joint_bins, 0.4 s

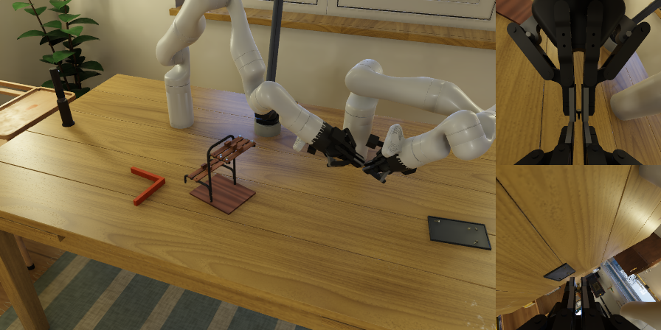R joints 53 51 -3 86 -90 36 -89, 303 362 143, -20 80 -57, -88 10 46, 6. L joints 103 -91 81 106 41 101 49, 302 406 129, -43 -59 -68, -88 11 46, 10. Camera 1344 449 814, -77 -30 -57, -36 93 -1

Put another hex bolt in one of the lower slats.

130 108 147 134 167 140 136 0 113 147 142 117 139 131 134 30
